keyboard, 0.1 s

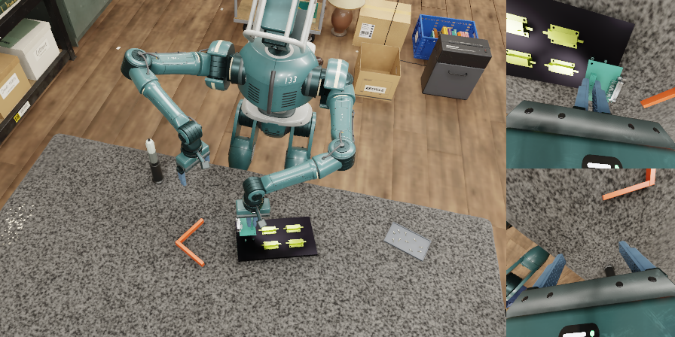R -168 1187 908, 0 100 0, -67 0 -74, 100. L 36 1280 763, 0 100 0, -100 0 -9, 8. Base. Camera 1359, 3 79 62, 100 -3 0

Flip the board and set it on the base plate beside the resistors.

L> x8
